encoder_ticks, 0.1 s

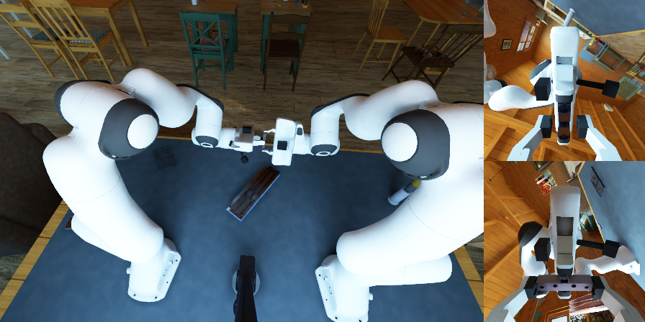R joints -1 11 17 139 103 79 -32, 490 -40 260, 0 100 0, -50 0 -87, 61. L joints 16 14 9 135 110 76 -121, 490 -22 259, -1 -100 0, 86 -1 -51, 29. Camera -87 7 904, 58 5 -81, 9 -100 0
2041,2179,2243,3631,3216,2950,1684,61,2227,2208,2147,3579,3294,2915,673,29

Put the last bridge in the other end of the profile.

2041,2179,2243,3631,3216,2950,1684,51,2226,2208,2147,3579,3294,2915,673,0
